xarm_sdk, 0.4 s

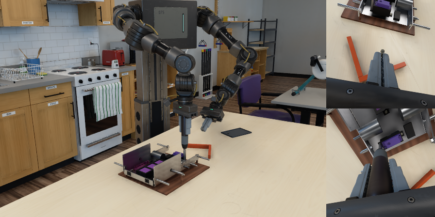R 598 -222 168, 0 0 -100, -99 -10 0, 30. L 476 -27 106, 28 -75 -60, -94 -35 0, 2. Base. Camera 1646 -928 602, -84 48 -26, 50 87 -2
right.set_servo_cartesian([598.2, -222.1, 168.5, 180.0, 0.0, -84.0])
right.set_gripper_position(233)
left.set_servo_cartesian([475.7, -26.8, 106.0, 179.8, -53.0, -69.6])
left.set_gripper_position(13)
base.move(0.0, 0.0, 0.0)

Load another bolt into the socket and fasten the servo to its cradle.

right.set_servo_cartesian([598.4, -222.1, 173.3, 179.9, 0.1, -84.1])
right.set_gripper_position(1)
left.set_servo_cartesian([476.3, -26.9, 105.7, 179.8, -53.0, -69.6])
left.set_gripper_position(2)
